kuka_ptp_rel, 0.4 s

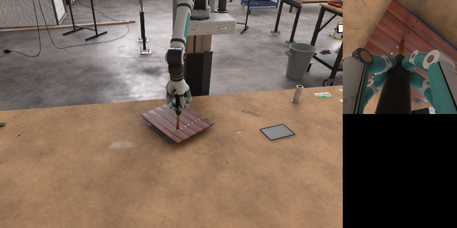R joints 20 62 67 3 53 144, 683 -220 180, -3 6 -100, -97 -23 1, 27, tips 0 -22 145, 19 -7 144, 11 17 144, -14 17 145, -22 -7 145. Torso joints 822. Base. Camera 1743 -397 864, -82 11 -56, 14 99 0

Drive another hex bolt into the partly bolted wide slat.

PTP_REL {A1 0.06, A2 -2.59, A3 0.73, A4 -0.08, A5 1.88, A6 0.07}
GRIP(12.1)
SET_index({index_x 1.6, index_y 0.1, index_z 0.9})
